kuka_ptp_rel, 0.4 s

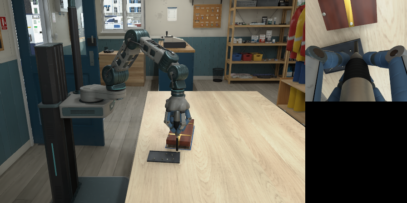R joints 23 19 34 90 5 53 20, 532 -373 892, -1 -6 -100, 41 -91 6, 25, tips 0 -27 155, 28 0 156, 0 17 156, -16 0 156. Torso joints 578. Base. Camera 430 -1495 1374, -1 95 -30, 100 1 -1

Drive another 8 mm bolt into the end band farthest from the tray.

PTP_REL {A1 1.31, A2 3.43, A3 -2.78, A4 5.14, A5 -6.95, A6 -4.24, A7 1.97}
GRIP(9.6)
